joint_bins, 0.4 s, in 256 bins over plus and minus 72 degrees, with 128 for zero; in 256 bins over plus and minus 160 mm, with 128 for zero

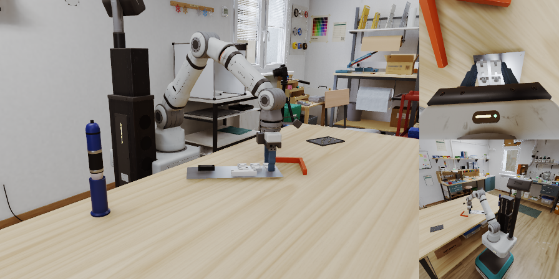R joints 99 35 89 0 56 -51, -36 -581 784, 0 -1 -100, -75 -66 0, 52. Torso joints 306. Base. Camera -979 -1077 1147, 75 61 -25, 63 -78 0

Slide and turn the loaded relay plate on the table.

128 117 148 128 119 105 97 128 128 128 128
